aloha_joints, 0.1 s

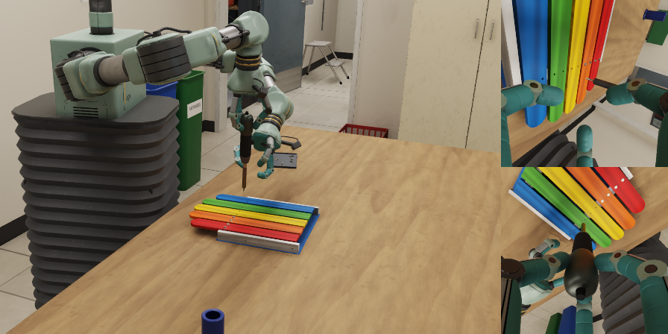R joints 109 42 -93 108 -103 107 30, 451 -169 1031, -3 14 -99, -100 -3 3, 28, tips 0 -25 144, 18 10 143, -18 10 143. L joints 86 24 -107 91 -50 42 -42, 467 -80 877, -20 -79 -58, 52 -59 62, 48, tips 0 33 134, 28 -16 133, -28 -16 134. Torso joints 315. Base. Camera 621 -1565 1421, -10 94 -34, 99 12 2
[1.503, 0.421, -1.869, 1.588, -0.876, 0.729, -0.739, 0.34, 0.000, 0.033, 0.134, 0.028, -0.016, 0.133, -0.028, -0.016, 0.134, 1.910, 0.738, -1.624, 1.889, -1.798, 1.875, 0.525, 0.20, 0.000, -0.025, 0.144, 0.018, 0.010, 0.143, -0.018, 0.010, 0.143, 0.315, 0.000, 0.000, 0.000]

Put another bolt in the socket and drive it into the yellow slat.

[1.501, 0.281, -1.900, 1.474, -0.812, 0.784, -0.569, 0.35, 0.000, 0.033, 0.134, 0.028, -0.016, 0.133, -0.029, -0.017, 0.134, 1.890, 0.831, -1.661, 1.968, -1.825, 1.846, 0.368, 0.09, -0.001, -0.009, 0.137, 0.004, 0.003, 0.136, -0.001, -0.002, 0.133, 0.315, 0.000, 0.000, 0.000]
